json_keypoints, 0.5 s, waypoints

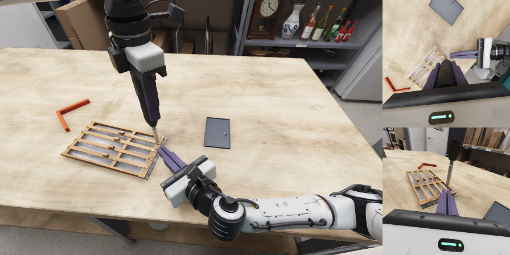R 444 23 73, 85 45 -29, 47 -88 0, 2. L 471 36 217, 1 0 -100, -88 -47 -1, 36. Base. Camera 148 -13 498, 66 -11 -74, -16 -99 0
{"right": {"points": [342.2, -30.3, 107.4, 438.7, 33.1, 72.8, 448.9, 13.8, 72.9]}, "left": {"points": [470.1, 35.3, 337.0, 446.6, 22.5, 216.8, 496.0, 48.8, 217.3]}, "base": [0.0, 0.0, 0.000]}

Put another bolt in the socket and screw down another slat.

{"right": {"points": [335.7, 42.6, 121.0, 420.0, 100.4, 56.9, 431.2, 79.2, 57.0]}, "left": {"points": [459.8, 67.8, 303.0, 439.8, 57.6, 182.9, 480.8, 79.4, 183.2]}}
